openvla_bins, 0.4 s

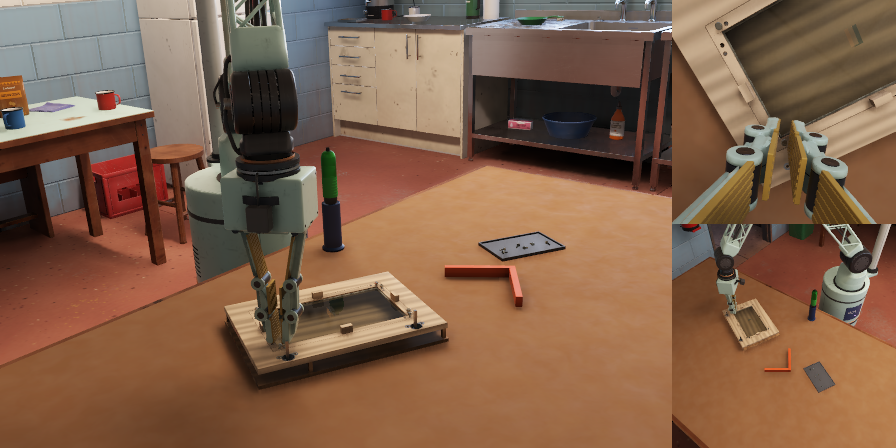R -85 154 1061, 4 95 31, 97 4 -24, 11. Base. Camera 574, -5 -94 -35

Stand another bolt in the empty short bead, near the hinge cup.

123 116 106 128 128 128 16 128 128 128
